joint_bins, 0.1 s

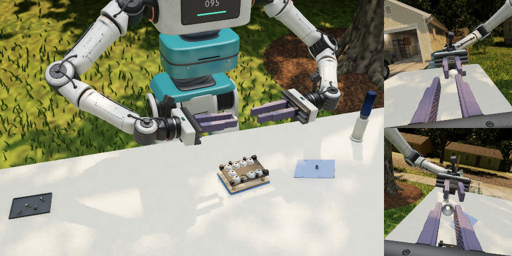R joints 45 55 -69 98 -24 48 -104, 418 -47 213, -1 99 -11, 100 1 3, 24. L joints 30 45 -48 93 -35 56 -97, 431 38 219, 0 -100 0, -100 0 0, 30. Torso joints 392. Base. Camera 1190 -456 831, -75 28 -60, 35 94 0

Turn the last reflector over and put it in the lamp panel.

126 121 131 123 132 130 125 42 128 128 128 128 128 128 128 59 128 128 128 128
